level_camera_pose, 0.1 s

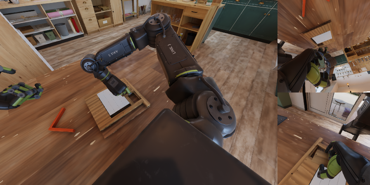R -84 422 353, 14 92 37, 75 15 -65, 28, tips 16 18 107, 16 77 108, 6 45 62, -10 43 56, -22 42 51. L -341 199 218, 59 -23 77, -34 -94 -3, 31, tips 16 -15 108, 16 -79 109, 6 -44 74, -10 -40 66, -21 -39 59. Base. Head -45 52. Camera 526, 0 79 62, 100 0 0
R479606338514592537575515435028t500500500i500500500m500500500r500500500l500500500 L415550305559477577466406497031t500500500i500500500m500500500r500500500l500500500 B500500500 E500500

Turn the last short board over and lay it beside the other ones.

R486603340526592529566505425013t500506498i501493498m500500501 L415550305559476577466406497031t500499500l500500499
